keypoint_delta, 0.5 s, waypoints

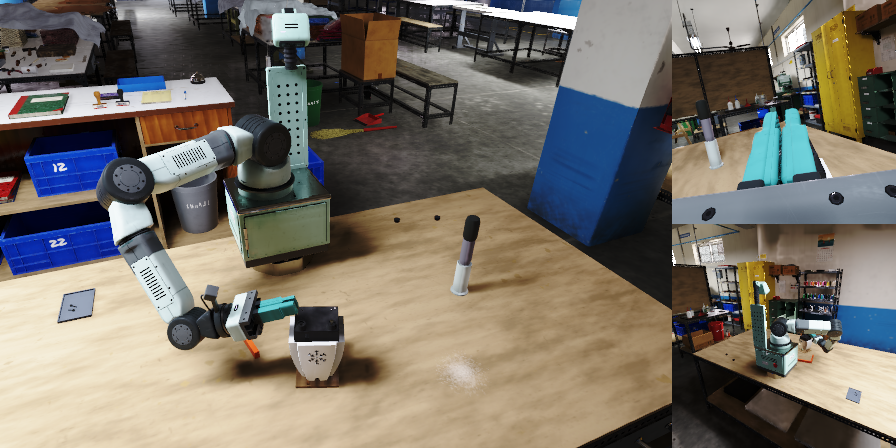R -84 601 680, 95 -31 -2, -3 0 -100, 6. Camera 797, 1 52 86, 100 -1 0

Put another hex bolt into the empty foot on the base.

R508508484500500494500500503
